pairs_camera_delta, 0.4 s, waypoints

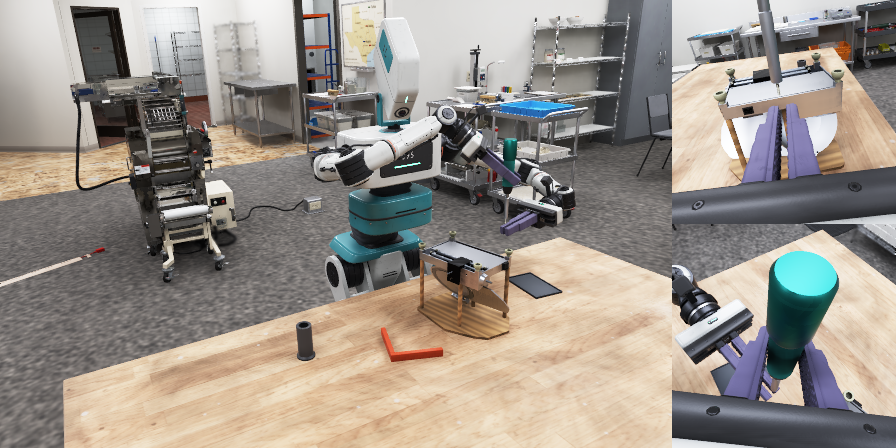R 497 -127 1453, 77 64 -2, -31 34 -89, 31. L 496 17 1516, -83 37 -42, -53 -26 81, 7. Base. Camera 768, -5 -94 -34

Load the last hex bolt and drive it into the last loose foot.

R: position x=-21 y=+12 z=-29 rotation rx=-0.3 ry=-0.3 rz=+0.7 grip=-31 | L: position x=+17 y=-7 z=+9 rotation rx=-0.1 ry=+0.0 rz=+0.1 grip=+1 | base forward=+0 left=+0 turn_left=+0.0
